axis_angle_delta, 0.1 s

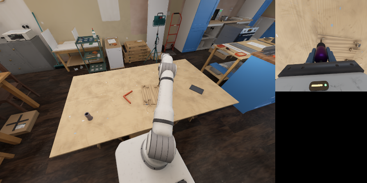R 697 -387 175, 1 -2 -100, -100 7 -1, 35. Base. Head -19 48. Camera -1 125 824, 63 -21 -74, -32 -95 0

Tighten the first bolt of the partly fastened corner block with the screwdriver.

position: 0.0 0.0 0.0; gripper: 0.0
base: 0.0 0.0 0.0
head: 0.2 0.0
